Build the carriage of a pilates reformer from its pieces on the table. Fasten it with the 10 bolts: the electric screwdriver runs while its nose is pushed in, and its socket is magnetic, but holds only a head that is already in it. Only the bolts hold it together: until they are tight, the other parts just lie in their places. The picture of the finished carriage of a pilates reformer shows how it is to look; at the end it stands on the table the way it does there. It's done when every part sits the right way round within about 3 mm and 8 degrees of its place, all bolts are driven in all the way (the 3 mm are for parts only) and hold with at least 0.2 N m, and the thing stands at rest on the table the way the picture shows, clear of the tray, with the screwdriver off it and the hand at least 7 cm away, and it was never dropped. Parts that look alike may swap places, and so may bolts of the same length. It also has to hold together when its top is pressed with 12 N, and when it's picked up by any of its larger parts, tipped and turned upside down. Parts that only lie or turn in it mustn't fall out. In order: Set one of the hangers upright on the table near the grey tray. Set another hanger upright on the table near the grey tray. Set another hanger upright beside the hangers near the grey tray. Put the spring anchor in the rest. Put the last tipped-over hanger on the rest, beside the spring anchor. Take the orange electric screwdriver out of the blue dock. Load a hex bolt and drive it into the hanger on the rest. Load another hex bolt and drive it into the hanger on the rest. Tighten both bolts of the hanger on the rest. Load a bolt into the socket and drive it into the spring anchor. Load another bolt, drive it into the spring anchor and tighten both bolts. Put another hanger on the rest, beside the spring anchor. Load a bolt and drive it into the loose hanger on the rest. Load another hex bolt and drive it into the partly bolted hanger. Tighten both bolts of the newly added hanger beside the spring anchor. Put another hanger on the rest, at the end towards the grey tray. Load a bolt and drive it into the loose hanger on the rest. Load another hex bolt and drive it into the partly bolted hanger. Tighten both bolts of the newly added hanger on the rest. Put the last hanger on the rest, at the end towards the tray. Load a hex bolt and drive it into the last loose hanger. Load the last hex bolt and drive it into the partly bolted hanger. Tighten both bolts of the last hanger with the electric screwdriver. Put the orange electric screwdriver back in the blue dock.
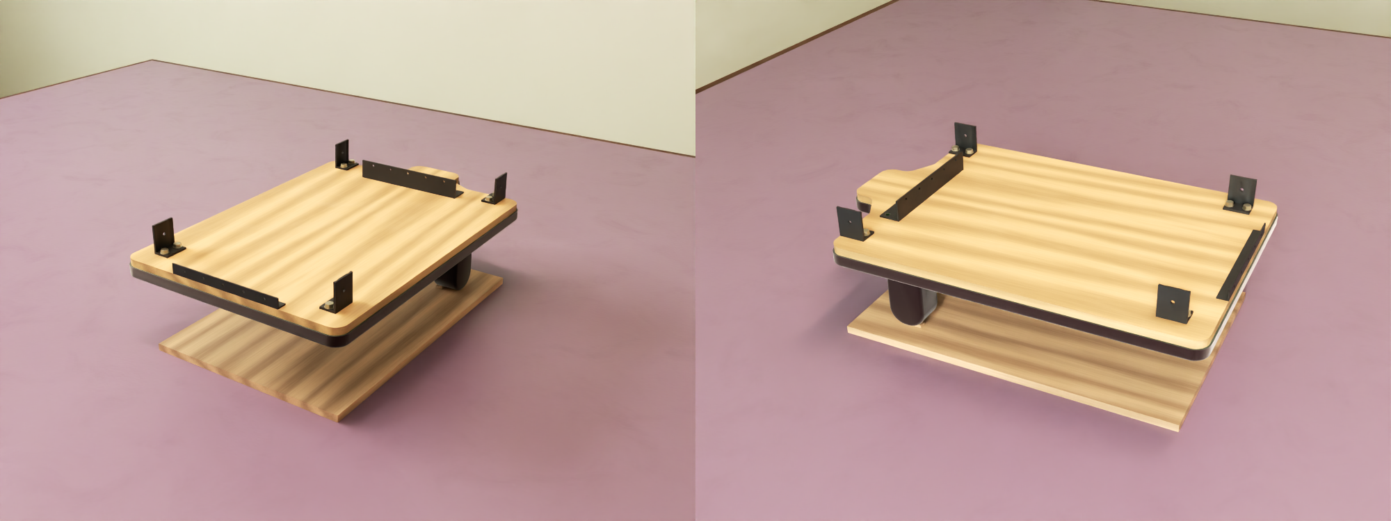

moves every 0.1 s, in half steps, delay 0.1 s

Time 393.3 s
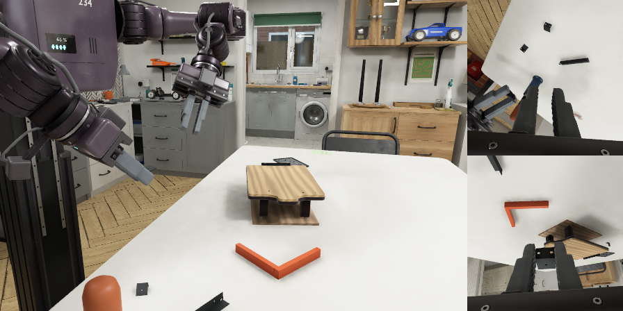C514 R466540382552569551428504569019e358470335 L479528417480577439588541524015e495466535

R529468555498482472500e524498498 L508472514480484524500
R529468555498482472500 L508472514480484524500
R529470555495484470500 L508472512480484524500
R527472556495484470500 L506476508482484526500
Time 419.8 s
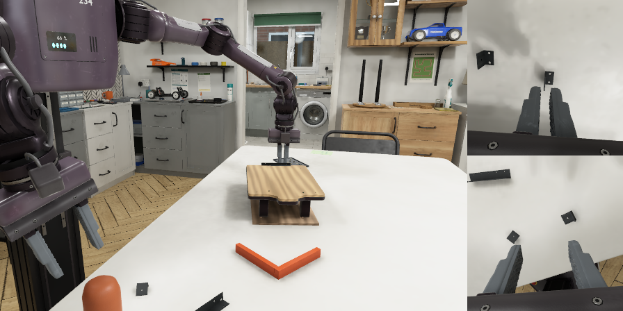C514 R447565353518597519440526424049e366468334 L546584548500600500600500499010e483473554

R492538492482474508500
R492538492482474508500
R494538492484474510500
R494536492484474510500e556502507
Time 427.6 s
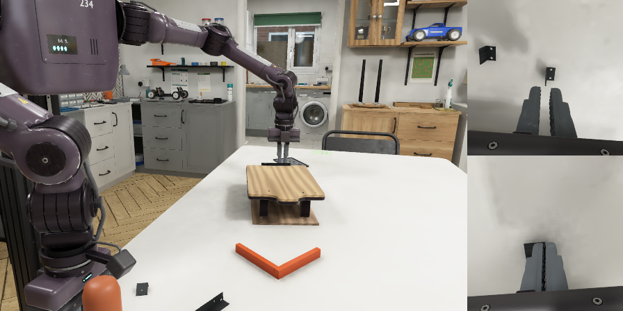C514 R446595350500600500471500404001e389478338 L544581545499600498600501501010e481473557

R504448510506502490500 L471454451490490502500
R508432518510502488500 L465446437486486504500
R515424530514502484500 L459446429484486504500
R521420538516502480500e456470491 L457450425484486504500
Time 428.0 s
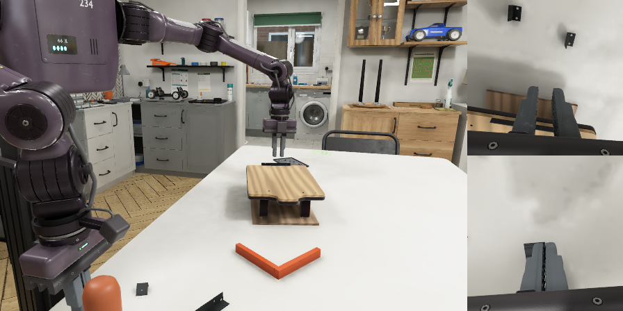C514 R448581354510599507471510405001e380472335 L538570532498599488599503510015e474470563

R525420544516502480500 L457452423486486506500
R529422549516502480500 L459450423486486506500
R531426553516502480500 L459452425484486506500
R533426555516502478500 L457454425484484506500
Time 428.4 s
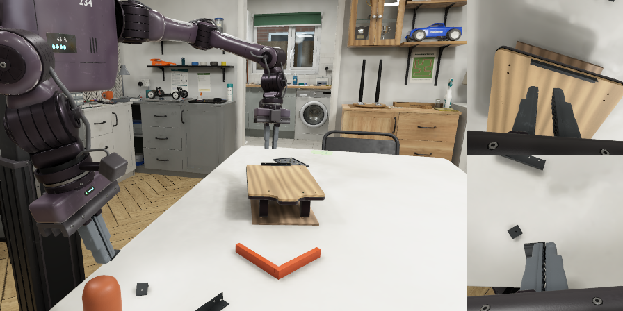C514 R454566363523596517471523407001e373468334 L530561518496598479598508519015e471469566

R533430557518502478500 L457454423484486506500
R535432559518502480500 L459454421484486506500
R537432563516502480500 L459456421486486508500
R537434565516502480500 L457456423486486508500
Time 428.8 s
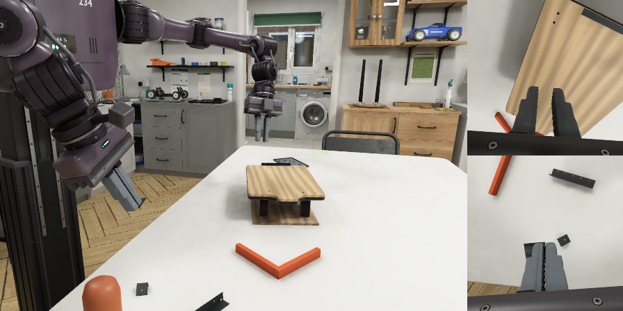C514 R462551377538588528475539411001e368467334 L521551500495594467595515529015e468468568

R537438567518502480500e504494500 L457456423484488508500
R539440569518502478500 L457458423484488508500
R537440569518502478500 L459458421484486508500
R533442565516502480500 L459458421486486508500
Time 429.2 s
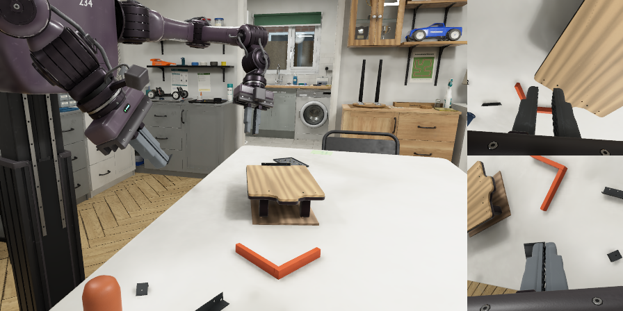C514 R472536394554575538482555418001e369467334 L511541481493589455589526537015e467468568

R529448557514500482500 L457458421486488510500
R523458548512500486500 L457458419484488510500
R515470532508500490500 L457458419484488510500
R506484518506500494500 L455458419486488510500
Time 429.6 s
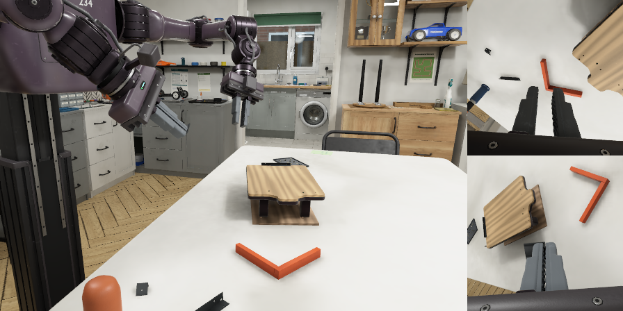C514 R478527404561566544488563423001e372467334 L502532463491583445583536542015e470468566

R502492506 L455460419486488510500
L457460419486488510500
L457462419486490512500e533492471
L459464419484490512500
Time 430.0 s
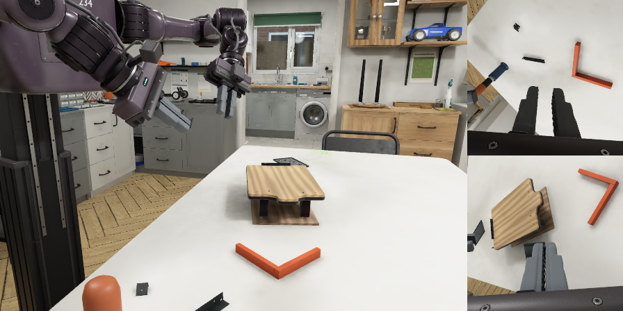C514 R478526405562564545488564424001e372468334 L493524445490577437575548545015e477467561

L459466417484488512500
L458468415486488512500e543494453
L463472421486490512500
L467480433488492510500
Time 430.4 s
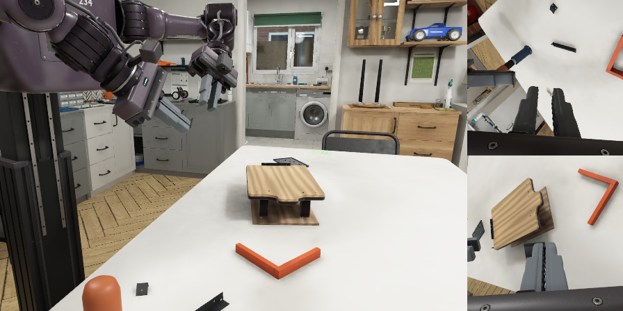C514 R478526405562564545488564424001e372467334 L485518429489569429568558546015e483466554

L473486448490494508500
L483492468494496504500e518496476
L490496484496498502500
hold
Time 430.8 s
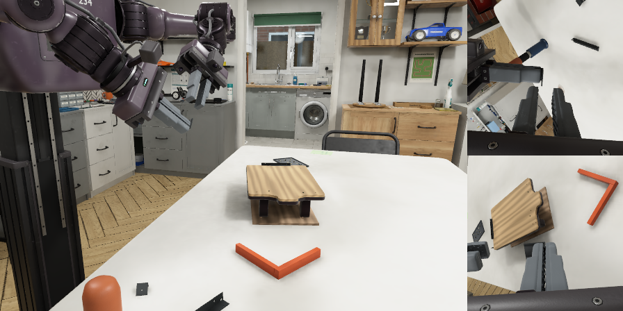C514 R478526405562564545488564424001e372467334 L480515418488564424562564545015e489465546

hold
hold
hold
hold
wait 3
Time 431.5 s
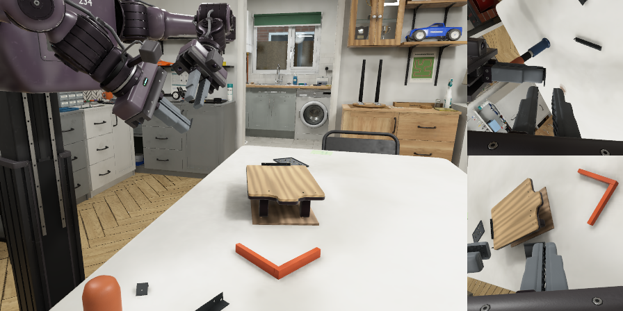C514 R478526405562564545488564424001e372467334 L480515418488564424562564545015e489465546

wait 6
L498500498
L498506490
L496514480
L493524470500502500500
L493528466500502498500
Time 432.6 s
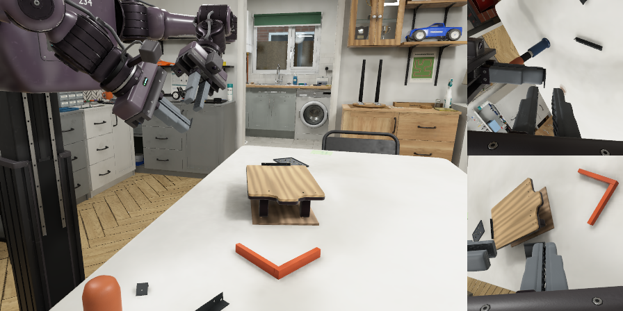C514 R478526405562564545488564424001e372467334 L480518415488564424562564544015e492467541

L491524470
L494518478
L494510486
L496506492
